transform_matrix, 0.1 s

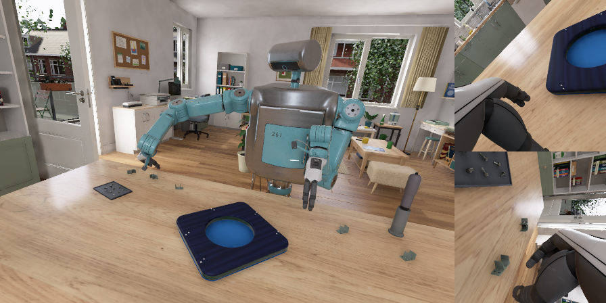R 294 -590 79, -65 13 -75, -19 -98 -1, 21, tips 15 22 124, 15 72 125, 6 43 74. L 402 107 133, -7 0 -100, -100 0 7, 96, tips 15 12 123, 21 -106 124, 4 -106 125. Base. Camera 1147 34 497, -91 -28 -30, -31 95 7
right matrix: 0.736 -0.188 -0.650 0.294 -0.137 -0.982 0.128 -0.590 -0.663 -0.005 -0.749 0.079; gripper: 0.021; thumb: 0.015 0.022 0.124; index: 0.015 0.072 0.125; middle: 0.006 0.043 0.074
left matrix: 0.002 -0.997 -0.073 0.402 -1.000 -0.002 0.003 0.107 -0.003 0.073 -0.997 0.133; gripper: 0.096; thumb: 0.015 0.012 0.123; index: 0.021 -0.106 0.124; middle: 0.004 -0.106 0.125
base: 0.000 0.000 0.000

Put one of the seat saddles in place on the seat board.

right matrix: 0.678 -0.309 -0.667 0.283 -0.221 -0.951 0.216 -0.612 -0.701 0.001 -0.713 0.061; thumb: 0.015 0.021 0.124
left matrix: 0.002 -0.997 -0.073 0.402 -1.000 -0.002 0.003 0.107 -0.004 0.073 -0.997 0.133
